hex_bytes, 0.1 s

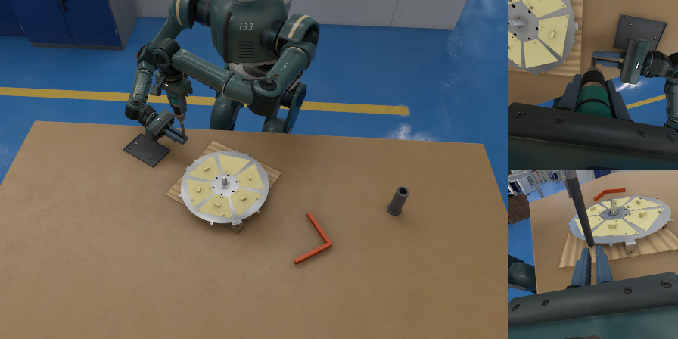R -252 1095 968, 85 24 -47, -49 -1 -87, 9. L -242 929 961, 0 100 0, -78 0 63, 36. Base. Camera 1173, 0 80 61, 100 0 0

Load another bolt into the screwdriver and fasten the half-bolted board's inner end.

7F780D7DD7F87D6850EA380C7E67E7800800800CBF800800800
